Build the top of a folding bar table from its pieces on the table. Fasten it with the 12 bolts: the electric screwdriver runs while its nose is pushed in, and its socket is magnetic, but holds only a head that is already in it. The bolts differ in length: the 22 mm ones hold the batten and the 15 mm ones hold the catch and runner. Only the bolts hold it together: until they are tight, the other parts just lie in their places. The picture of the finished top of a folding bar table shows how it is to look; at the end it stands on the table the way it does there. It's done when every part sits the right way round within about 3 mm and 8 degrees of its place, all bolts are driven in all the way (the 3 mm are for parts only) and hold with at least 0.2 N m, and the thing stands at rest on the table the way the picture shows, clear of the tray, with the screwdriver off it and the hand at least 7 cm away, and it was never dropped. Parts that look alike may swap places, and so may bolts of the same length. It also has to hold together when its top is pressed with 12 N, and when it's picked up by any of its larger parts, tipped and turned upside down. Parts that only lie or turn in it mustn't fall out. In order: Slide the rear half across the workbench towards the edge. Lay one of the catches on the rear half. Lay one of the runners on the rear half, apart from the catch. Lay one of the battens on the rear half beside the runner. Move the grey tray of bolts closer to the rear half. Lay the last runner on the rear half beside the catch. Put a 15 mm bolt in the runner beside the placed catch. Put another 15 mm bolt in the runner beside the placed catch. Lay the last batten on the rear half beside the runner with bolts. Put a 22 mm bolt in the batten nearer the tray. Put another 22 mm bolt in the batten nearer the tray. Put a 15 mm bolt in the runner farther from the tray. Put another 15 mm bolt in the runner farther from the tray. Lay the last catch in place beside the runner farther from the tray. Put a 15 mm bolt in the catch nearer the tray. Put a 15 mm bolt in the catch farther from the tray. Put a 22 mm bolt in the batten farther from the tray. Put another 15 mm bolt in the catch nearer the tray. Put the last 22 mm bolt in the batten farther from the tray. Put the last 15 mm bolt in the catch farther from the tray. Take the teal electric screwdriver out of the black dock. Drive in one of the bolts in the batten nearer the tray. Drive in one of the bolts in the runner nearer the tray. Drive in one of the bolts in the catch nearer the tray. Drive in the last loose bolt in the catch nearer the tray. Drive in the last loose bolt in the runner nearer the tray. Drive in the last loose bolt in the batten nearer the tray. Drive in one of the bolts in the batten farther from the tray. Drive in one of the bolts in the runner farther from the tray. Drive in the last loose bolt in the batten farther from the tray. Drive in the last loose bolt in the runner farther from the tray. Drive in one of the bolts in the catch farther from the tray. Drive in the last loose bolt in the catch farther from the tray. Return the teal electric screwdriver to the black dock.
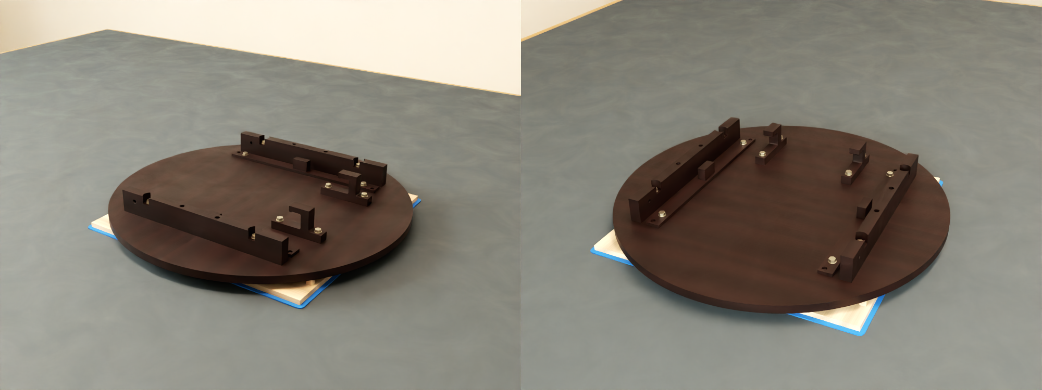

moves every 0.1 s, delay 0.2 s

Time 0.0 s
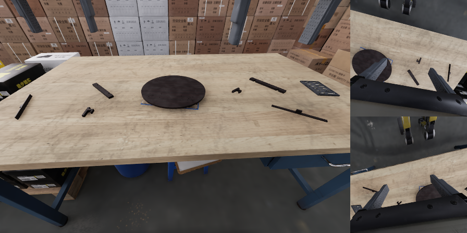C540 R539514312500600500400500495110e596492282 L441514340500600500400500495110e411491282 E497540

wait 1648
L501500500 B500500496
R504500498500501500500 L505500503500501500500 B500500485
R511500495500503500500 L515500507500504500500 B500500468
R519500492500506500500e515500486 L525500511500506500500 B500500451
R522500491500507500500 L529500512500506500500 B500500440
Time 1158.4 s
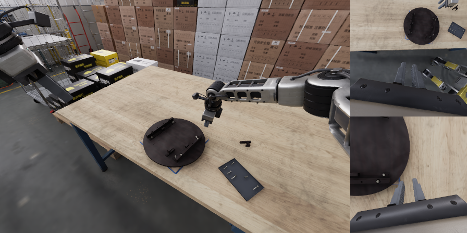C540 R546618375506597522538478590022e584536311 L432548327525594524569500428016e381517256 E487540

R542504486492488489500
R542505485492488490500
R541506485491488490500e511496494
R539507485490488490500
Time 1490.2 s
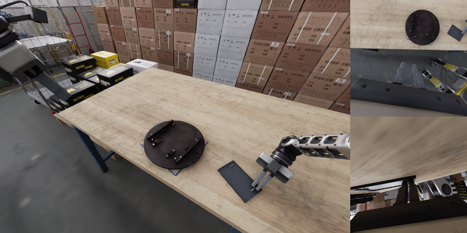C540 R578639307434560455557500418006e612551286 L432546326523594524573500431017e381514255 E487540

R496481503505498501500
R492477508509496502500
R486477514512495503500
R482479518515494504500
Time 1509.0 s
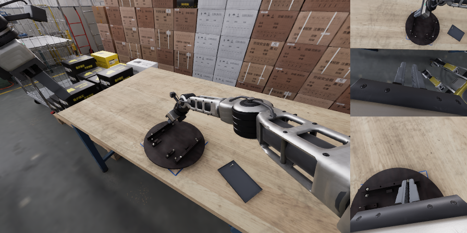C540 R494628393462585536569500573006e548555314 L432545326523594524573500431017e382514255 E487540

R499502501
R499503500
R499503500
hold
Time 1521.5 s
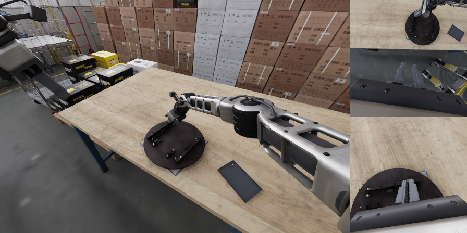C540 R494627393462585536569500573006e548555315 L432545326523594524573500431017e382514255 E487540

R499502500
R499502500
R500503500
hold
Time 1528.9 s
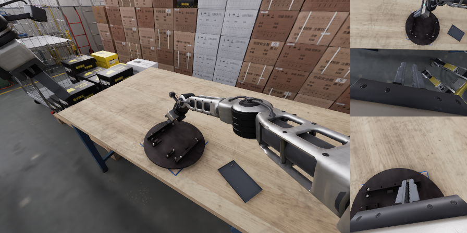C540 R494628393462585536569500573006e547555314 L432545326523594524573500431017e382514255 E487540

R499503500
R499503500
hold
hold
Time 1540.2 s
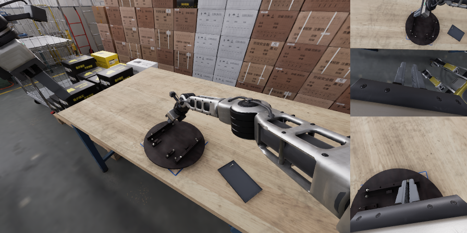C540 R494628394462585536569500573006e546556314 L432545326523594524573500431017e382514255 E487540

hold
hold
hold
hold
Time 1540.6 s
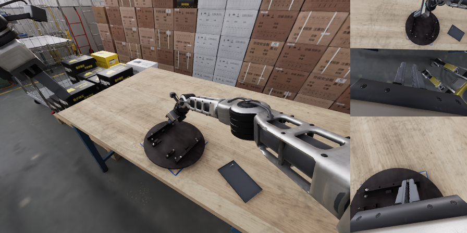C540 R494629394462585536569500573006e546556314 L432545326523594524573500431017e382514255 E487540

hold
hold
hold
hold
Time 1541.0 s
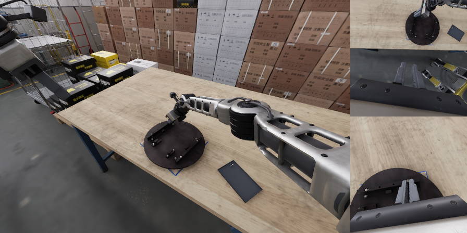C540 R494629394462585536569500573006e546556314 L432545326523594524573500431017e382514255 E487540

R500501500
hold
R501502500
R500502500
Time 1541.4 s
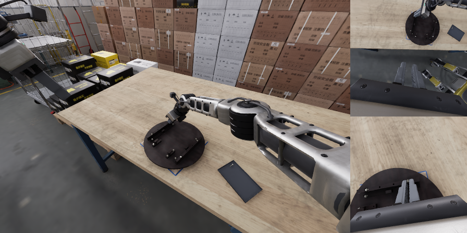C540 R494629394462585536569500573006e546556314 L432545326523594524573500431017e382514255 E487540

R500502500
hold
hold
hold
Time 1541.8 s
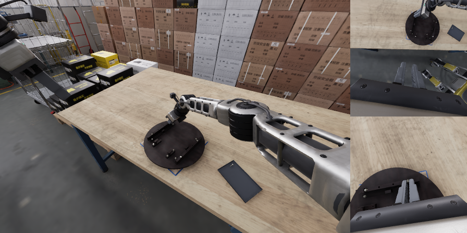C540 R494630394462585536569500573006e545557314 L432545326523594524573500431017e382514255 E487540

hold
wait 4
R500500500500500500515
R500500500500500500505
hold
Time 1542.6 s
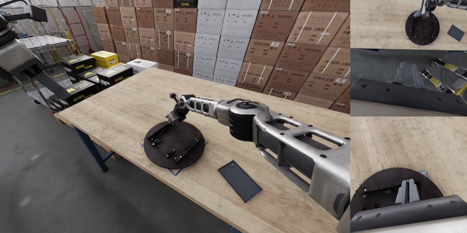C540 R494630394462585536569500573020e545557314 L432545326523594524573500431017e382514255 E487540

hold
hold
hold
hold
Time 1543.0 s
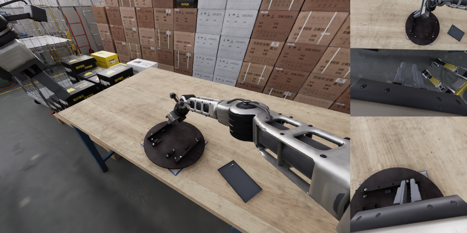C540 R494630394462585536569500573011e545557314 L432545326523594524573500431017e382514255 E487540

hold
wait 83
R500499500
R501496500
R501491500
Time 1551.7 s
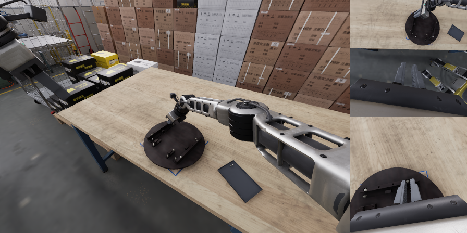C540 R494630394462585536569500573011e546556314 L432545326523594524573500431017e382514255 E487540

R502487499
R503484497499500500500
R504481495498502501500e519482505
R507482492495504504500
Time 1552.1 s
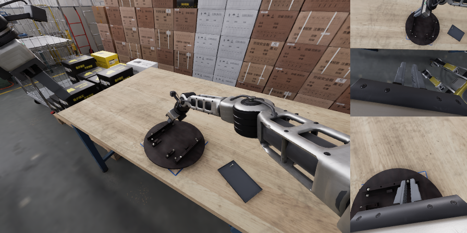C540 R495625393462585536569500573011e551552315 L432545326523594524573500431017e382514255 E487540

R511484490492507506500
R515488488490509507500
R517491485488510508500
R518494483487511508500
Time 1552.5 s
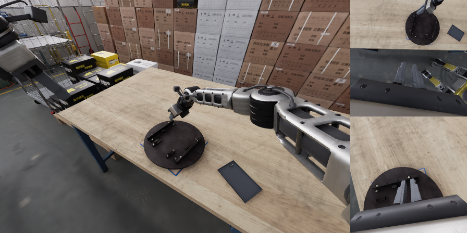C540 R498618390459586532574510566011e562547316 L432546326523594524573500431017e381514255 E487540

R518496482487511507500
R519498482487510507500
R520499482487510507500
R520499482486510507500
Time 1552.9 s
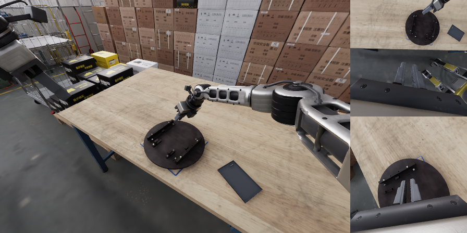C540 R506616382454586523581530550011e574545314 L432546326523594524573500431017e381514255 E487540

R520499483486511506500
R520499483486511505500
R520498484486510505500
R519499484485510505500
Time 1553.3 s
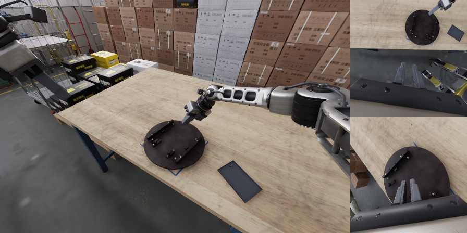C540 R515615374448585514584546528011e584545311 L432546326523594524573500431017e381514255 E487540

R519501483485510505500
R519502482485510504500
R520502483485510503500
R520501484485510503500
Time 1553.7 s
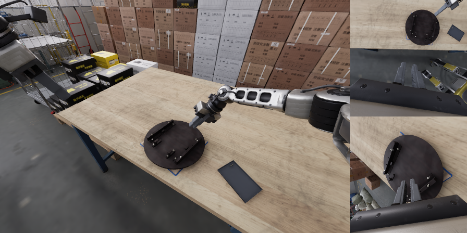C540 R523615367443582504582556504011e591545307 L432546326523594524573500431017e381514255 E487540

R519501484485509503500e512497493
R519501484485509502500
R520501484485510502500
R520501482484510501500
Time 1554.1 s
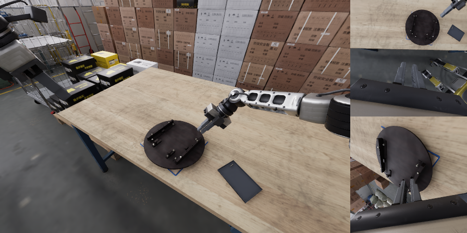C540 R532615360440579494579558479011e597544303 L432545326523594524573500431017e382514255 E487540

R519501481484509501500
R519501482484508501500
R519502483484508500500
R519503484484509500500
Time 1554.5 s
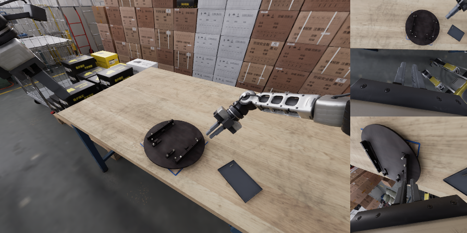C540 R540615352436576485572552455011e602544299 L432545326523594524573500431017e382514255 E487540

R519503484484509499500
R519504484484508499500
R520504483483508499500
R521505483483508498500
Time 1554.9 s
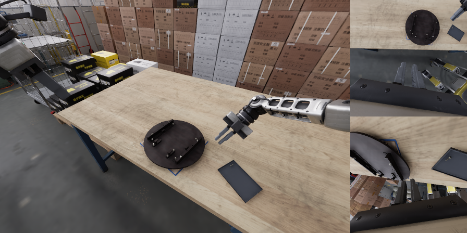C540 R548616345434571476565539435011e604545297 L432545326523594524573500431017e382514255 E487540

R521505483484507498500
R519506484484507498500
R518509484484507497500
R515513487486506497500
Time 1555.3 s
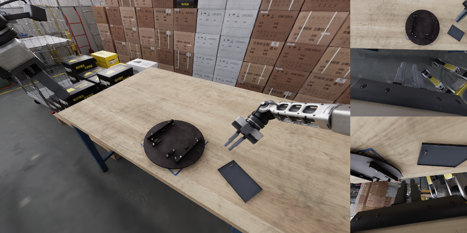C540 R557619337432565467557519420011e606546294 L432545326523594524573500431017e382514255 E487540

R511514491489504498500
R507512494493502499500
R504510497
R502506499
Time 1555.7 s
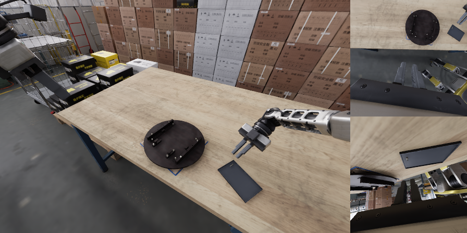C540 R563624332431561460551501414011e604550295 L432545326523594524573500431017e382514255 E487540

R500503500500500500500
hold
hold
hold
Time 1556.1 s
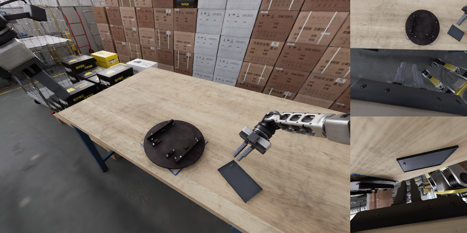C540 R564626332431560460551500414011e604551295 L432545326523594524573500431017e382514255 E487540

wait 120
R500501500
R500504500
R500510500500501500500
R499516500500502500500
R499519500500502500500
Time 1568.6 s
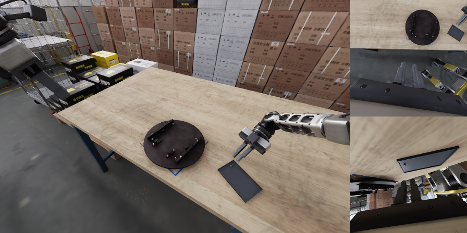C540 R564627332431560460550500414011e603552296 L432545326523594524573500431017e382514255 E487540

R499518501
R500515501500501500503
R500509501500502500500
R500505500500503500495
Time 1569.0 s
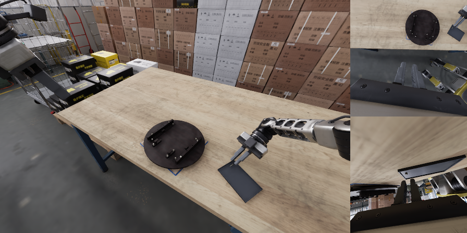C540 R563635332430560461549500413012e599558297 L432545326523594524573500431017e382514255 E487540

R500503499500505499500
R501502499500507499500
R501500499500507500500
R500500499500507500500
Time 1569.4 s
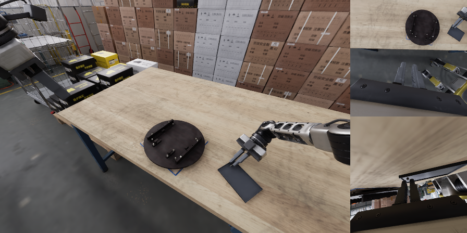C540 R563637332428560465543500410008e601558295 L432545326523594524573500431017e382514255 E487540

R500501499500506500500
R500501499500504500500
R500502500
R500503500
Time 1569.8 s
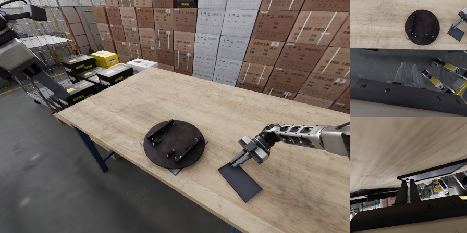C540 R563638331425560472535500406008e604556292 L432545326523594524573500431017e382514255 E487540

hold
R500501500
R500501500500500500492
hold
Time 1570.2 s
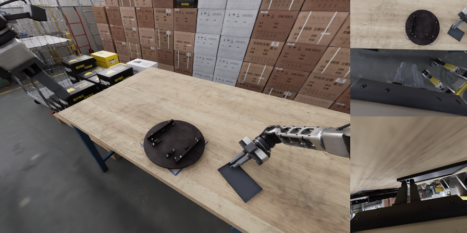C540 R563638331425560473534500406008e604557293 L432545326523594524573500431017e382514255 E487540

hold
R501501500500500500500
hold
hold
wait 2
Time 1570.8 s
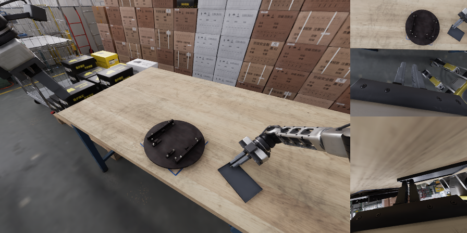C540 R563638332425560473534500406006e604557293 L432545326523594524573500431017e382514255 E487540

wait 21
R500499500
R499495500
R498489500502499500500
R496484501505497501500
R494481503509494502500e507484498
R491482504512491502500
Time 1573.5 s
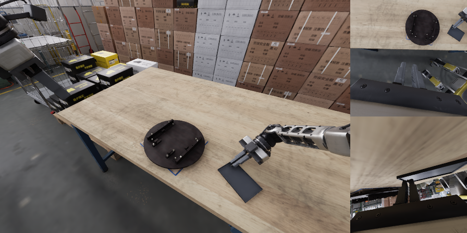C540 R563635331425561473535502406006e606554291 L432545326523594524573500431017e382514255 E487540

R488484505514490502500
R485487505515489503500
R484489506515489503500
R483491506515489502500
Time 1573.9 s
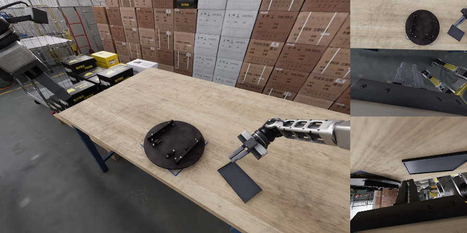C540 R558629333427564475546520414006e609550291 L432546326523594524573500431017e381514255 E487540

R483492506515489502500
R482494507515489502500
R481495508515489502500
R481495508514488502500
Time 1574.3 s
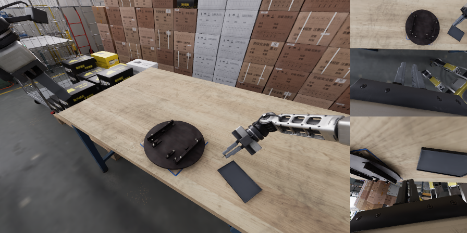C540 R551625336429567478559540430006e608548291 L432546326523594524573500431017e381514255 E487540

R482495509514488501500
R482496509515488501500
R481497509515488501500
R481498508514488501500
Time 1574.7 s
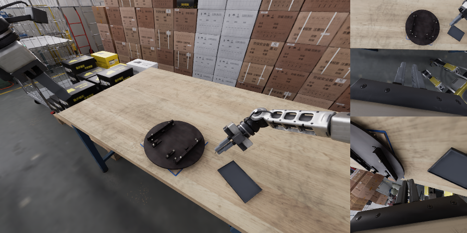C540 R543623340431570480569554452006e606548294 L432546326523594524573500431017e381514255 E487540

R481498508514488501500
R481498508514487501500
R481498508514487501500
R481499509513488501500
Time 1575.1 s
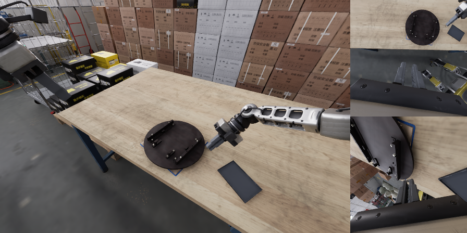C540 R535622344434573483575563478006e602549297 L432546326523594524573500431017e381514255 E487540

R480499508513487501500
R481498509514487500500
R481498508514487500500
R481498507513487500500
